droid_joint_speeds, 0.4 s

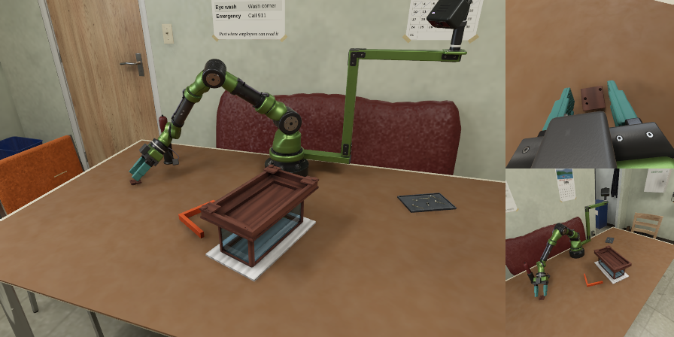R joints 54 49 -28 101 101 51 -135, 239 -527 36, 60 -49 -64, -68 -73 -8, 54. Camera 1206 332 625, -84 -33 -43, -35 94 -3

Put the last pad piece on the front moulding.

[-0.10, 0.13, -0.13, -0.01, 0.10, 0.13, -0.06, 0.42]
